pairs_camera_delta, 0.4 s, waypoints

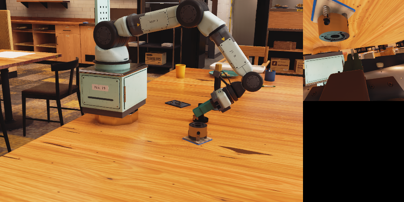R 169 41 1268, -84 50 21, -8 27 -96, 4. Camera 498, 1 -96 -27

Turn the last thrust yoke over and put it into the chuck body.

position x=+16 y=+19 z=+15 rotation rx=+0.3 ry=-2.8 rz=+7.1 grip=-4
